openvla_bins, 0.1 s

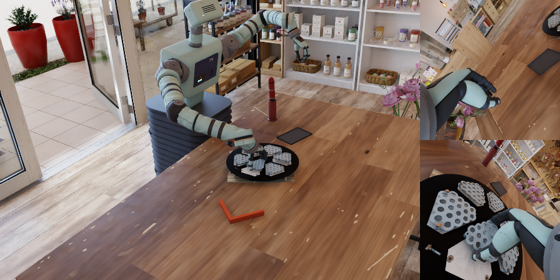R 197 99 1803, 7 86 50, 67 -42 62, 70, tips 12 -1 105, 18 84 106, 3 80 105. L 457 -403 2151, 7 87 48, -68 -31 67, 10, tips 13 -27 105, 18 -51 105, 3 -50 105. Base. Camera 1007, -7 -87 -48

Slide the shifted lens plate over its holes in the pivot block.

128 127 128 128 128 128 174 128 128 128 128 128 128 128 129 128 128 128 128 128 128 128 32 128 128 128 128 128 128 128 128 128 128 128 128
